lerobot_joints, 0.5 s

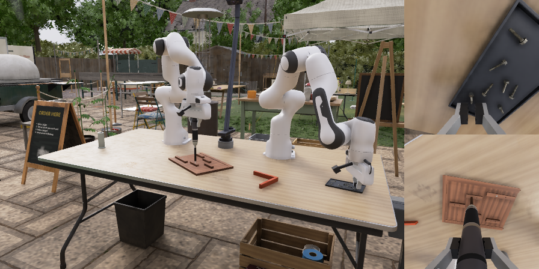R joints 5 8 39 127 -7 47 71, 452 15 229, 0 1 -100, -38 -93 -1, 30. L joints -27 35 -20 124 27 25 44, 421 774 25, 0 0 -100, -93 -37 0, 9. Camera 1811 738 511, -87 -44 -21, -45 89 0
{"right_j1.pos": 4.8, "right_j2.pos": 8.4, "right_j3.pos": 39.4, "right_j4.pos": 126.6, "right_j5.pos": -7.0, "right_j6.pos": 46.9, "right_j7.pos": 70.9, "right_grip.pos": 37, "left_j1.pos": -26.7, "left_j2.pos": 34.9, "left_j3.pos": -19.6, "left_j4.pos": 124.0, "left_j5.pos": 27.3, "left_j6.pos": 25.3, "left_j7.pos": 43.7, "left_grip.pos": 11}

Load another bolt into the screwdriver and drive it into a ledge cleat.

{"right_j1.pos": 5.4, "right_j2.pos": 10.3, "right_j3.pos": 38.7, "right_j4.pos": 127.4, "right_j5.pos": -8.8, "right_j6.pos": 44.8, "right_j7.pos": 72.1, "right_grip.pos": 0, "left_j1.pos": -26.7, "left_j2.pos": 34.9, "left_j3.pos": -19.6, "left_j4.pos": 124.0, "left_j5.pos": 27.3, "left_j6.pos": 25.3, "left_j7.pos": 43.7, "left_grip.pos": 12}
